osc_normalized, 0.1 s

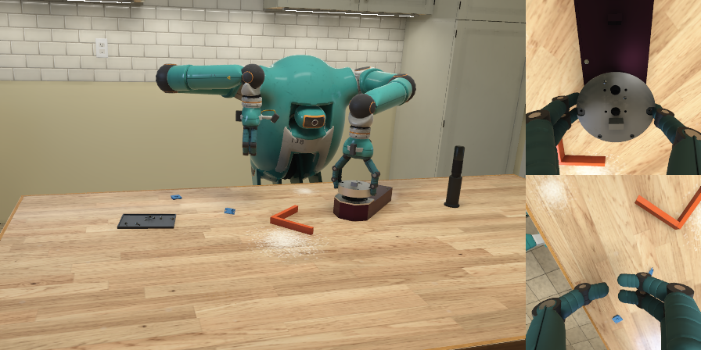R 446 -301 152, 0 1 -100, 95 -31 -1, 10, tips 0 -14 130, 12 13 131, -12 13 131. L 600 -22 87, 0 -1 -100, 77 64 0, 94, tips 0 59 146, 12 -52 147, -12 -52 147. Base. Camera 1914 -671 527, -92 26 -28, 26 97 4

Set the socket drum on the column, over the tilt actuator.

[0.000, 0.000, 0.000, 0.000, 0.000, 0.000, 0.83, 0.000, 0.000, 0.000, 0.000, 0.000, 0.000, 0.000, 0.000, 0.000, 0.000, 0.000, -0.014, 0.014, 0.013, 0.000, -0.25, 0.000, 0.000, 0.000, 0.000, 0.000, 0.000, 0.000, 0.000, 0.000, 0.000, 0.000, 0.000]
